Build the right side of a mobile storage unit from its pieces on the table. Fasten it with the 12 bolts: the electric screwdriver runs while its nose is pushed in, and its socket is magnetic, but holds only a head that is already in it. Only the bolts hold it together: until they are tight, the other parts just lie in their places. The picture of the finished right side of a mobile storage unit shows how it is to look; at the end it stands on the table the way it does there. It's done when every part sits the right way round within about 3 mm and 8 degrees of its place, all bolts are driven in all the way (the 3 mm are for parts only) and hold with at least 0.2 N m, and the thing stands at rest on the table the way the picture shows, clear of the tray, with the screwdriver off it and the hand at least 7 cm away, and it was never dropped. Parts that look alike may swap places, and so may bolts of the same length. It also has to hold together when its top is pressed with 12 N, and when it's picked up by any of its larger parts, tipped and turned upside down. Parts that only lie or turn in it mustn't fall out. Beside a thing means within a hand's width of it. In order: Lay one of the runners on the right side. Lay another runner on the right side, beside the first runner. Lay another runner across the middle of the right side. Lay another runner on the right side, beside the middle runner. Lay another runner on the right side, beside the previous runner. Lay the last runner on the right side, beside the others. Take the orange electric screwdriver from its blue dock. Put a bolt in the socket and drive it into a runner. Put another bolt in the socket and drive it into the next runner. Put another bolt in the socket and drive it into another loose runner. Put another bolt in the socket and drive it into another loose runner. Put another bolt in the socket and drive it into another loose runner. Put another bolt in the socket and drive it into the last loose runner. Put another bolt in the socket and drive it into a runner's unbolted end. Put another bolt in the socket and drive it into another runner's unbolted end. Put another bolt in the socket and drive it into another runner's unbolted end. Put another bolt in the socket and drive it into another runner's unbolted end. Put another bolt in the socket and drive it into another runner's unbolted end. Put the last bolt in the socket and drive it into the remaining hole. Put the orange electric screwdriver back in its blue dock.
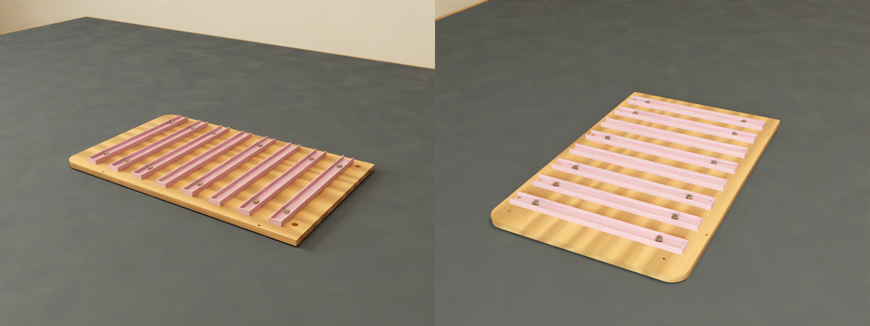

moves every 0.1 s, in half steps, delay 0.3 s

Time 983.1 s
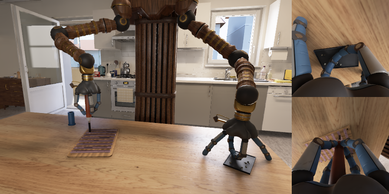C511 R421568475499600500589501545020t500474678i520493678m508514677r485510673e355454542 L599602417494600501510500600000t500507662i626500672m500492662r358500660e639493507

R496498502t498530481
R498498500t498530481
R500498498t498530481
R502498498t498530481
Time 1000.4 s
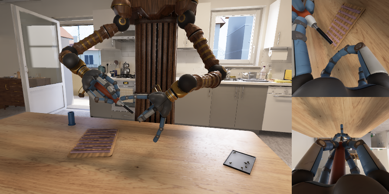C511 R462542445576561479560445558022t500480679i521500679m500522678r479501678e365485554 L492567438424564510517504599000t500507662i626500672m500492662r374500672e612515512

hold
hold
hold
hold
hold
hold
hold
hold
hold
hold
hold
Lm499503498
hold
hold
Lm500503498
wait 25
Ri458500469
hold
Lm501503498
hold
hold
hold
Lm500503498
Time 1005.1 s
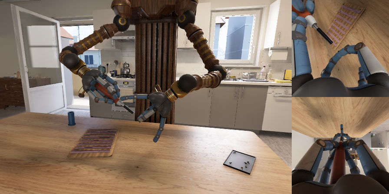C511 R462542445576561479560445558022t500480679i521501679m500522678r479501678e365485554 L492567438424564510517504599000t500507662i626500672m500492662r374500672e612515512

hold
hold
hold
hold
hold
hold
hold
hold
Lt500498498
Rr539498471
hold
hold
Rr539499471
hold
hold
hold
hold
hold
hold
hold
hold
hold
hold
hold
hold
hold
hold
hold
hold
hold
hold
hold
hold
hold
hold
hold
hold
hold
hold
hold
hold
hold
hold
hold
hold
hold
hold
hold
hold
hold
hold
hold
hold
hold
hold
Ri458500468
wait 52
L498496502t500499499i501500499r498500499
L493492505i503500498m499502499r496500498
L489488509i506500497m499501499r494500497e499494488
L483482513i507500496r494500496
L481480512t500500499i506500496m500501500r494500496
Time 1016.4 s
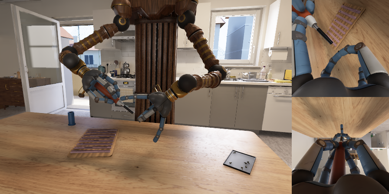C511 R462542445576561479560445558022t500480679i521501679m500522678r479501678e365485554 L491566438424564510517504599000t500507662i627500671m500492662r372500671e612515512

L485484509i505500496r495500496
L492488505i505500496r495500496
L496492504t500499500i504500497m501500500r496500497
Rr539500471 L498494504i503500498m500499500r496500498
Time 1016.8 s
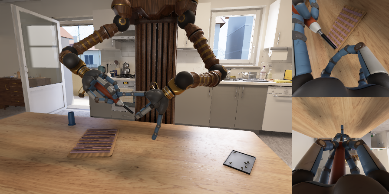C511 R462542445576561479560445558022t500480679i521501679m500522678r479501678e365485554 L488563440424564510517504599000t500508662i634500667m500492662r366500667e611514510

L498496504i502500498r497500498
L498496504i502500499
hold
Rr539499471 L500496502i501500499m500501500r499500499
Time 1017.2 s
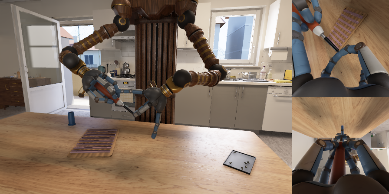C511 R462542445576561479560445558022t500480679i521501679m500522678r479501678e365485554 L487562440424564510517504599000t500508662i639500663m500492662r360500663e611514510

L500496502i501500499
L500496504
Li501500499
L498498504
